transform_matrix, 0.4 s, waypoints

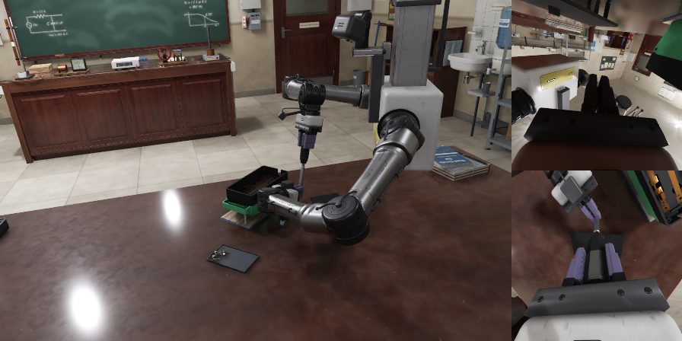R 341 147 298, 12 20 -97, 56 -82 -10, 29. L 366 189 132, -49 -84 -23, 87 -50 0, 5. Base. Camera 248 1432 779, 19 -89 -41, -98 -19 -6
right matrix: 0.819 0.562 0.117 0.341 0.535 -0.820 0.202 0.147 0.210 -0.103 -0.972 0.298; gripper: 0.029
left matrix: 0.116 0.866 -0.487 0.366 0.200 -0.501 -0.842 0.189 -0.973 0.000 -0.231 0.132; gripper: 0.005
base: 0.000 0.000 0.000

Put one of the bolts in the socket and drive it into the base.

right matrix: 0.820 0.560 0.115 0.341 0.532 -0.822 0.204 0.147 0.209 -0.106 -0.972 0.299; gripper: 0.000
left matrix: 0.114 0.868 -0.484 0.366 0.198 -0.497 -0.845 0.190 -0.974 0.000 -0.228 0.132; gripper: 0.006
